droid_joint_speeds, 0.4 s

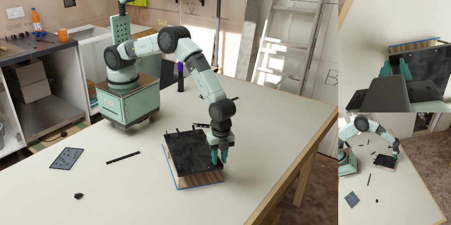R joints 0 63 -9 72 12 46 25, 596 -77 94, 0 0 -100, -59 -81 0, 28. Camera 1074 -875 838, -59 64 -50, 75 66 -3

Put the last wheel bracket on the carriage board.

[0.08, -0.33, 0.01, 0.22, -0.07, 0.10, -0.20, 0.71]
